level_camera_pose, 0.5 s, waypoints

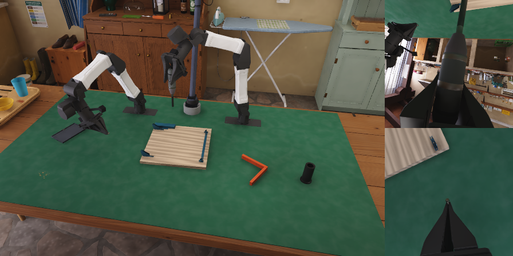R -399 801 1092, 45 88 -18, -36 -1 -93, 1. L -105 590 1190, -50 50 -71, 82 0 -58, 35. Camera 916, 0 58 82, 100 0 0
R400700523545588482464499407001 L474647548450550429582500442035

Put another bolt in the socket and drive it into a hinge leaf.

R443694530572569497497498400000 L474647548450550429582500442025
